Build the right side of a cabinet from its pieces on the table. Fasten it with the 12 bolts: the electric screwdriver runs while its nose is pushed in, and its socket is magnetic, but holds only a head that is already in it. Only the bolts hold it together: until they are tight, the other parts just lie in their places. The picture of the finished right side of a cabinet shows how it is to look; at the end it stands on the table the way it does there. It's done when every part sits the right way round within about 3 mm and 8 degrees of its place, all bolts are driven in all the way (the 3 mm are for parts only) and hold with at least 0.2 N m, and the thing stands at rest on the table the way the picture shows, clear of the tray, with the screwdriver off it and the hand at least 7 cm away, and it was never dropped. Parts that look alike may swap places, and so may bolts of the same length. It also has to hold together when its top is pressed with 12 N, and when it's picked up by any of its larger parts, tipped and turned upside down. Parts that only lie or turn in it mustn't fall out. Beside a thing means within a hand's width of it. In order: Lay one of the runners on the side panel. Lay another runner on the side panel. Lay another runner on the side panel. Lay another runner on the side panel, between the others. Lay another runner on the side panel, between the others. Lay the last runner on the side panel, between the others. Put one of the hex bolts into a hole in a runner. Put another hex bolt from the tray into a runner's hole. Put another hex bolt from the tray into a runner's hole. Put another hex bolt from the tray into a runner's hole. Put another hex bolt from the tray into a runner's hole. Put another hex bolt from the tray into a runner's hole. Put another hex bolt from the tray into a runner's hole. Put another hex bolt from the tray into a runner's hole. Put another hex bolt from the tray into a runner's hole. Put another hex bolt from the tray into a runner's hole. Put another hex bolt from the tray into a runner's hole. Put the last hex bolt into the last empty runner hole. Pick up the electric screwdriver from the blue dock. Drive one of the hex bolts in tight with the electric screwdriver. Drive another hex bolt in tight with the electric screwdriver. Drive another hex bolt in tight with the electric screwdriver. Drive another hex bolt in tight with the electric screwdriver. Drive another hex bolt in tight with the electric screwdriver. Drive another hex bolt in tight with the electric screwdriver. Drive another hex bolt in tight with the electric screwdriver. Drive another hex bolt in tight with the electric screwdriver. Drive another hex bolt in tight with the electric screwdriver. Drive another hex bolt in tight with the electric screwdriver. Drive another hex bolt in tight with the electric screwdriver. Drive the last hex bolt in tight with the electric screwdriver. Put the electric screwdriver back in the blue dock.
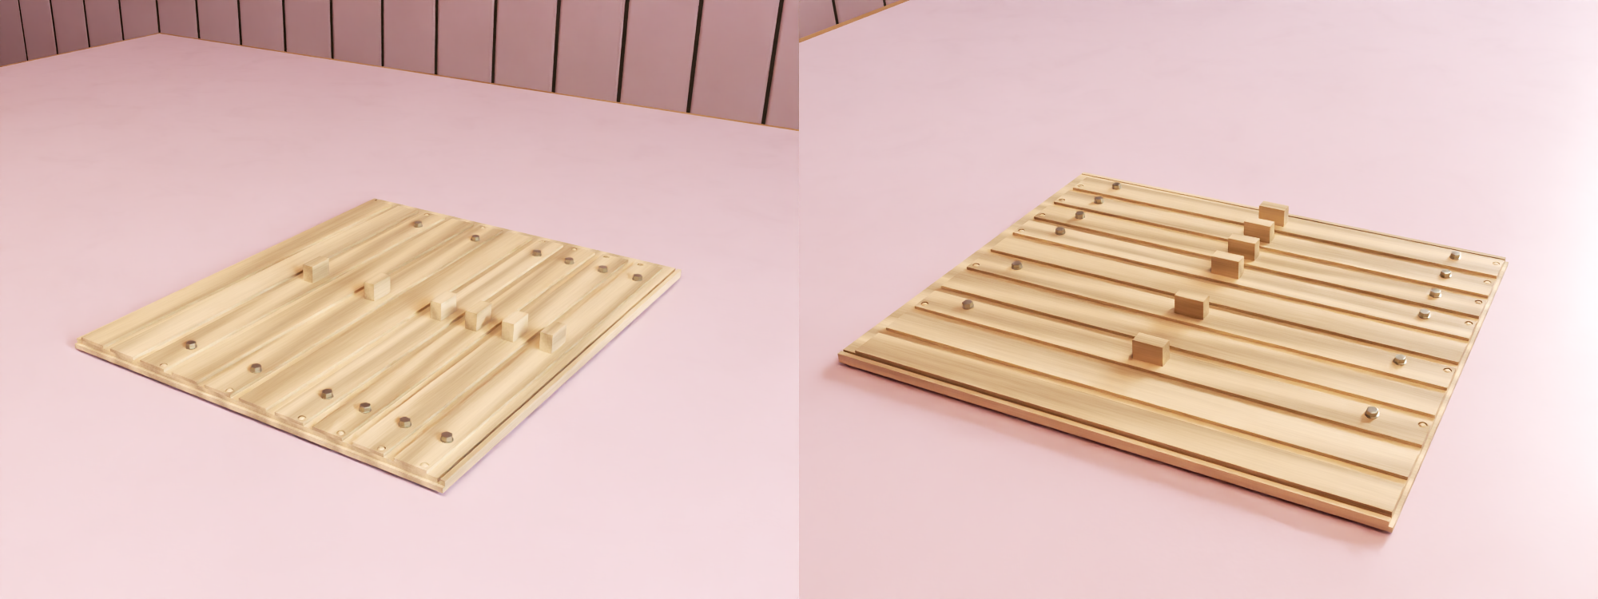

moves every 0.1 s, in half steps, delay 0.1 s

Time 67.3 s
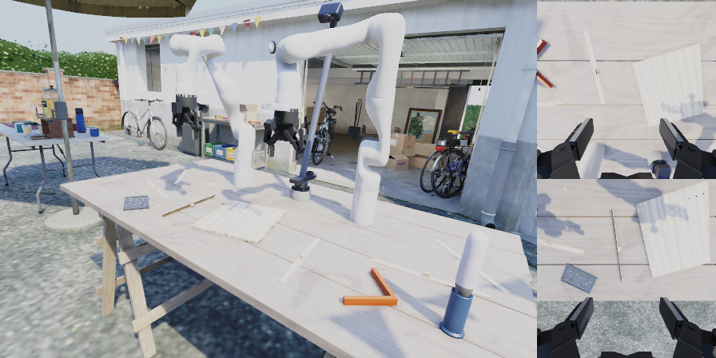C516 R427541515500600500579500439085e434449593 L515545467500600500421500561085e588444489

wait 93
R500508502500504500500 L503506496500494500500
R499516504500512500494 L505514493500488500494
R496530509500522500500 L509526487500478500500
R498542512500530500487 L512538482500466500488
R495556515500540500500 L515548476500456500500
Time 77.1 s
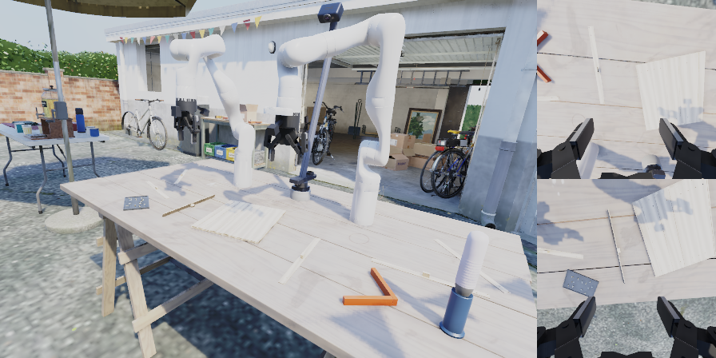C516 R427546517500600501571500430072e435449593 L516549465500600500414500551077e587444488

R497564518500546500493 L517554473500452500496
R496570522500548500500 L520556469500450500500
R498572520498548500494 L520556469500448502494
R496572522498550500500 L520556471500448502500
R494572521500550500494 L520556471500448500494
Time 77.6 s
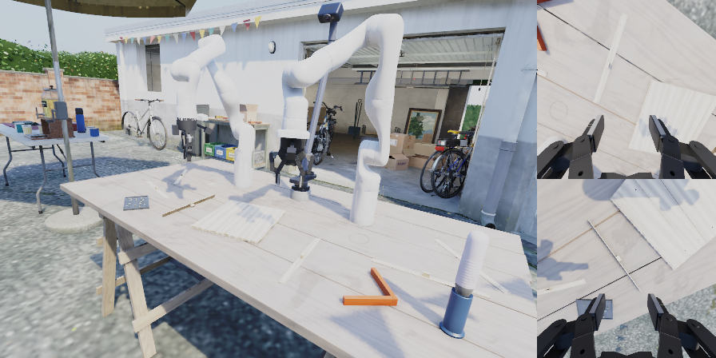C516 R426564521501600501535500407059e435449591 L521564458500600500400500507062e585446485

R494572521500550502500 L520558471500448500500
R496570522498548502494 L518556471498448500495
R494570521498548502500 L518556471498448500500
R494570521500550500493 L520556471498448502494
R494570521500550500500 L520556471500448502500
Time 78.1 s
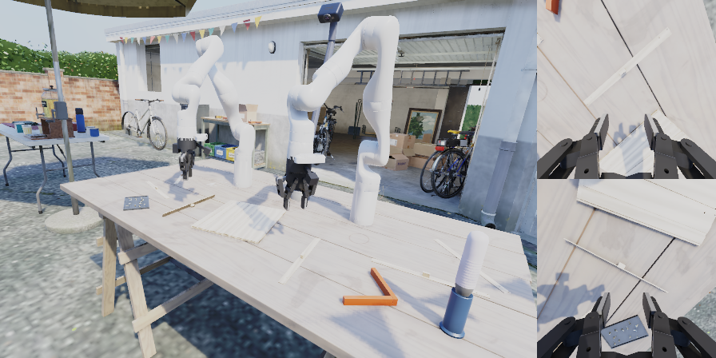C516 R424583526500600500490500401040e434451586 L527579450501600500409501460045e579449479

R496568520498548500495 L519556473500448500495
R499560518498542500500 L518556471500448500500
R499548516500534502500 L520556471498450500494
R498534512500524502500 L517550473498456502500
R499522506500516500500 L512542480500464502500
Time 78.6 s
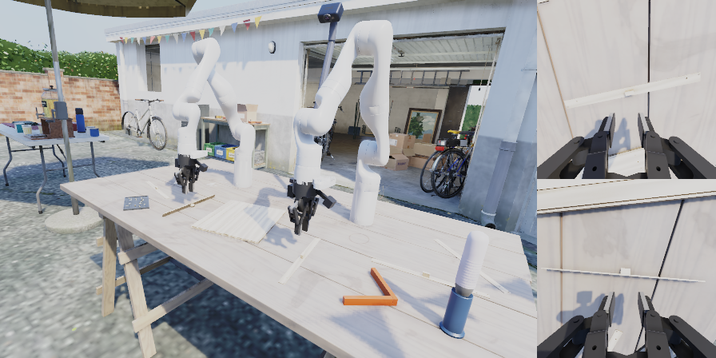C516 R423599531501600500453501412033e431455578 L532595442500600500437501422032e573454472

R498510502 L509528483500472500500
L508518489498482500500
L501508494
L502504500500498500500
R500498500
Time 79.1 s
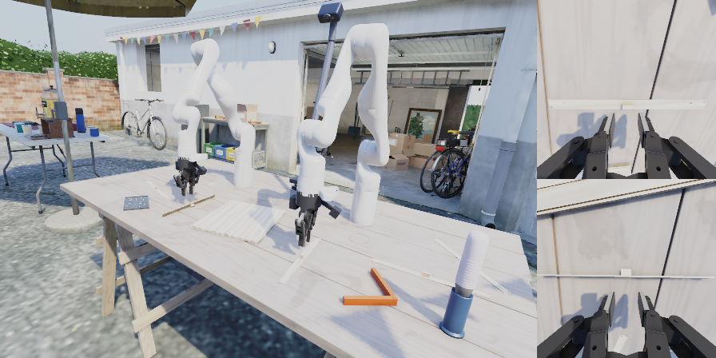C516 R422601532501600500449501414033e431457576 L534601439500600500453500412032e569457469

hold
hold
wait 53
R505504497 L500504500
R512506492 L500508500
R525514486 L500518500
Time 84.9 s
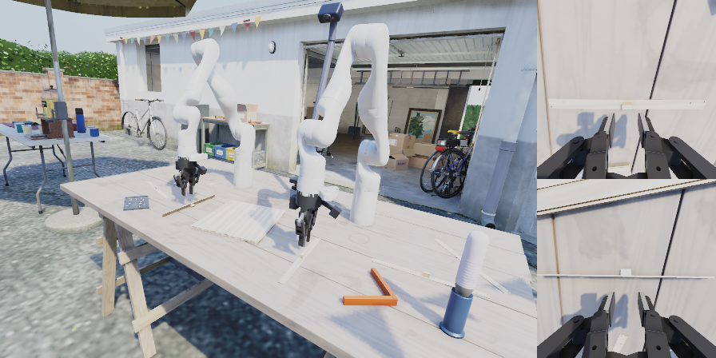C516 R423601531501600500449500414033e431457576 L534601439500600500453500412032e569457469

R534520480500502502500 L498524498
R539528479 L500530500
R532530480 L500534500
R518530491500502500500 L500530500500502500500
R502524498 L500522500
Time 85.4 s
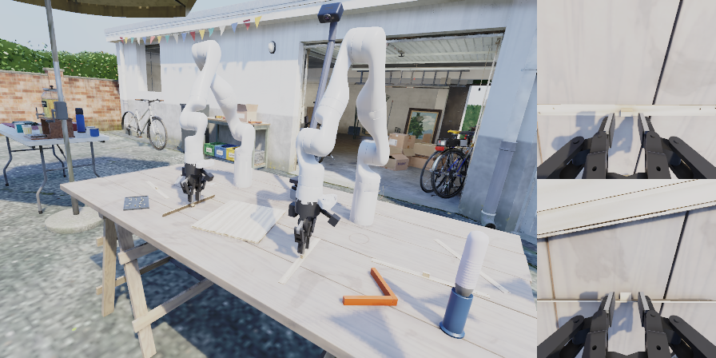C516 R431607527500600500448500415033e434459568 L534607439500600500453500412032e566460465

R493514505 L500514500
R489504506 L500510500500500500468
R486498508
R488494508
R488494508
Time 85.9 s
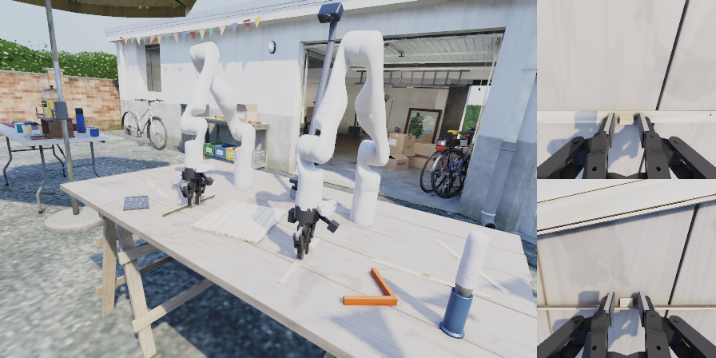C516 R429611528500600500448500415033e432461566 L534611439500600500452500412032e564463463

R488496508
R486494510
R486488510
R484478509
R486466508
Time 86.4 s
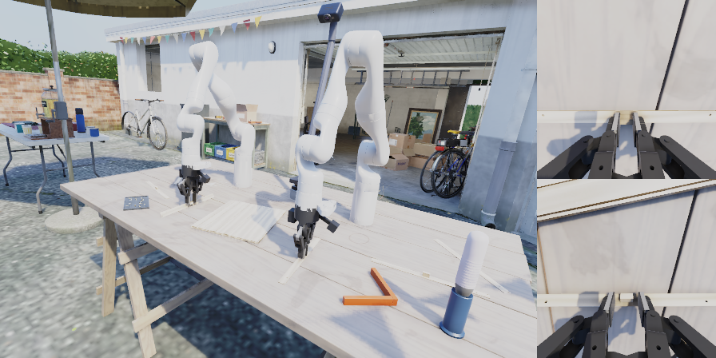C516 R426609530500600500447500415033e431460569 L534611439500600500452500412017e564463463

R486464508
R491472506
R495484505
hold
hold
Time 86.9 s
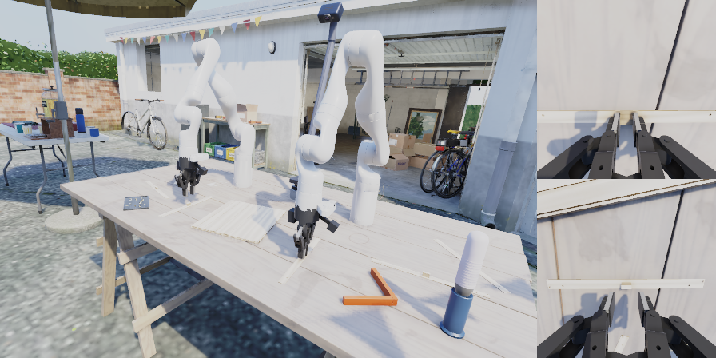C516 R423601531500600499448500415033e432456576 L534611439500600500452500412017e564463463

hold
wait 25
L500494500
L498488502
L490478508
L484476519500498500500
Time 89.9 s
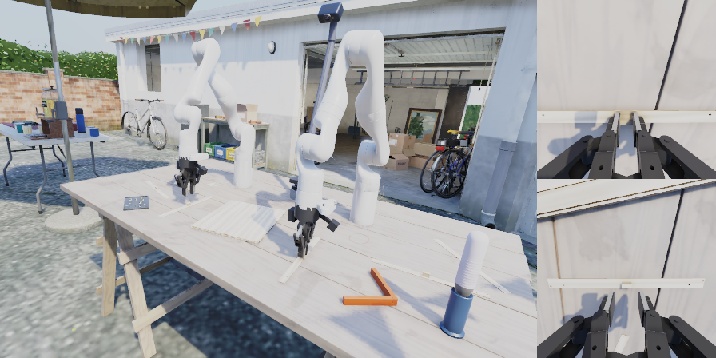C516 R423601532500600500447500415033e431456576 L534610439500600500452500412017e564462463

L471474535
L459480553500498498500
L444486567500496500500
L439492576500496500500e457496557
L438494580500496500500
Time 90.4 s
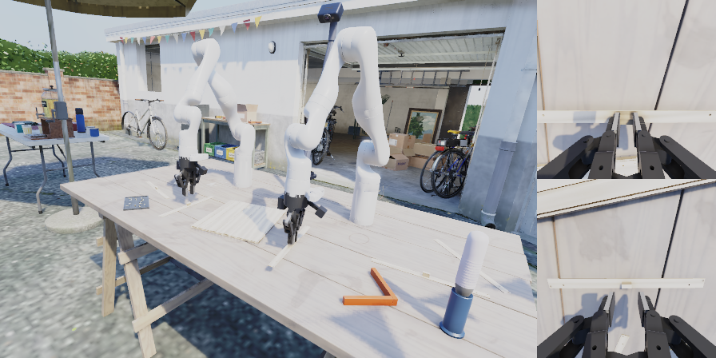C516 R423601532500600500447500415033e431456576 L524604450500600500454500411017e561459472

L436494579500496500500
L436494579500496500500
L438496580500496500500
L438494582500496500500
L436494581500496500500
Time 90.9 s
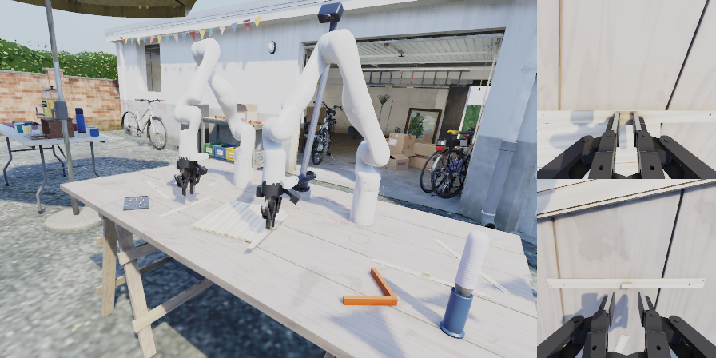C516 R423601532500600500447500415033e431456576 L507603471500600500458500409017e550459487

L436494581500496500500
L438496580500496500500
L438494580500496502500
L440494578500496502500
L444494569502496500500
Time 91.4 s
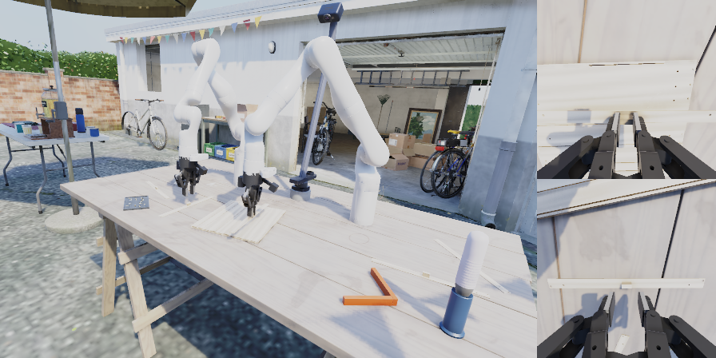C516 R423601532500600500447500415033e431456576 L490601492500600500461500408017e540462500

L455498556
L468498539500498500500
L479498525
L492500511
hold
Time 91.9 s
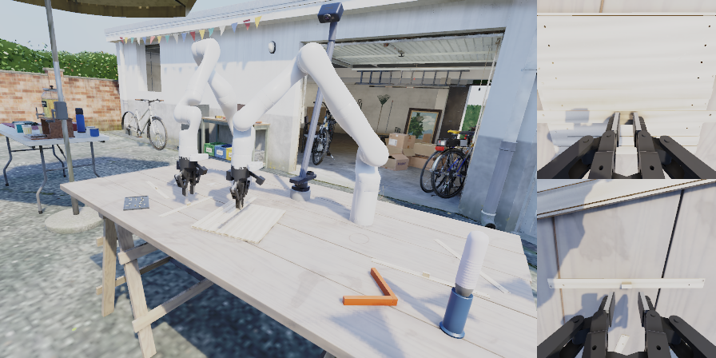C516 R423601532500600500447500415033e431456576 L479600505500600500464500407017e535465507

hold
hold
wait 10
R500502500 L498502500
R500506500 L498508498
R500514500 L500516498
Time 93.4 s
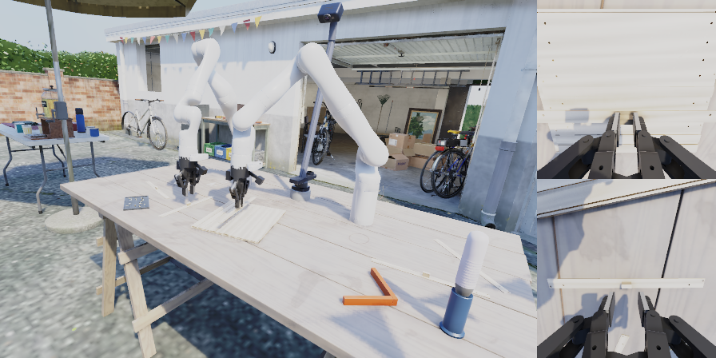C516 R423601532500600500447500415033e431456576 L478600505500600500464500407017e535466508

R500522500 L501524496
R500528502 L500530498
R500532502 L500530498
R500532502 L500524498
R500526500 L500516498
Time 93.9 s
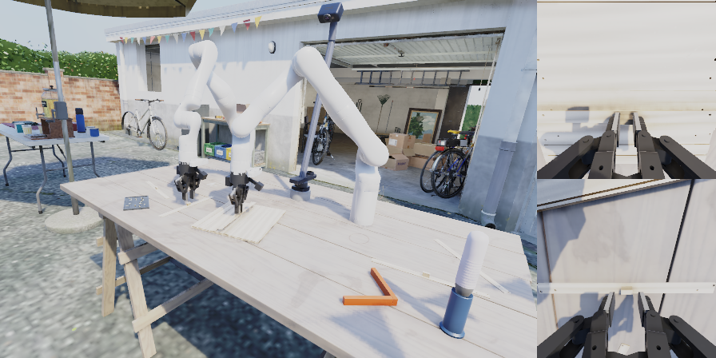C516 R423607532500600500447500415033e429459572 L478607504500600500464500407017e531469507

R500518500 L500512500
R500510500 L500506500
R500504500
R500502500
hold
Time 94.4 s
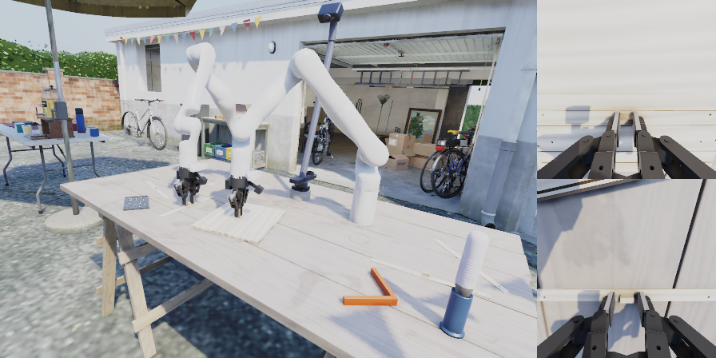C516 R423612532500600500448500415033e428462569 L478609504500600500464500407017e530470506

hold
R500500500500500500468
hold
hold
hold
hold
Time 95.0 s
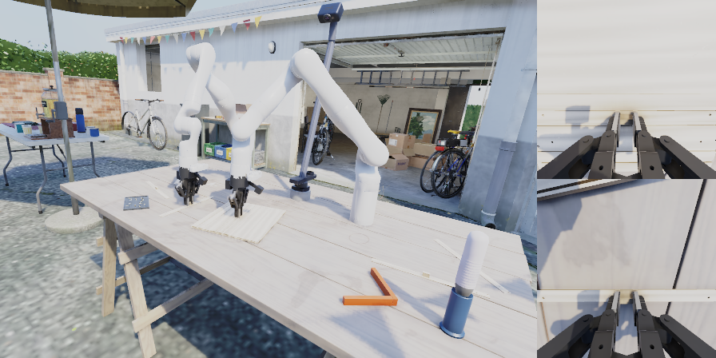C516 R423612532500600500448500415017e428462569 L478609504500600500464500407017e530470506

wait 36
L500502500500500500515
hold
hold
hold
hold
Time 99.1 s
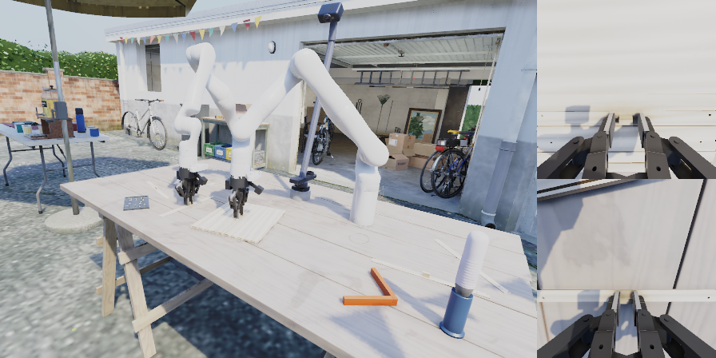C516 R423612532500600500448500415017e428462569 L478609504500600500464500407032e530470506

hold
hold
R500494500 L500494500
R500488498 L500486500
R505480495500506500500 L507478495500496500500
R513476494500512500500 L521474488500494500500
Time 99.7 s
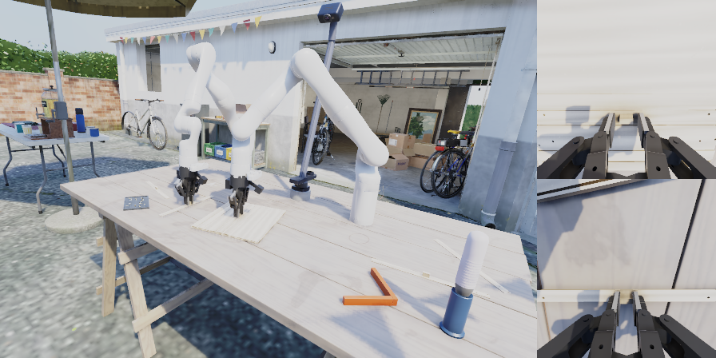C516 R423611532500600500448500415017e428461570 L478608504500600500464500407032e530469506

R525476488500524500500 L542476473500488500500
R534482482500534500500 L558480464500482500500
R541488477500542500500 L576490453500478500500e543466486
R547494476500546500500 L587494447500476500500
R552496475500548500500 L594498443500472500500
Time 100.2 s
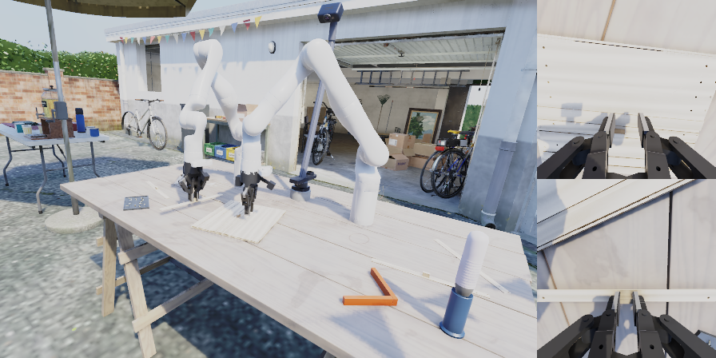C516 R430606528500600500428500431017e436458569 L491603497500600500476500403032e540462504

R552496475500550500500 L595498441500472500500
R550496475500550500500 L592498442500472500500
R549496477500550500500 L592496444500472500500
R549496477500548500500 L594498445500474498500
R550498475500548500500 L594500445500474498500
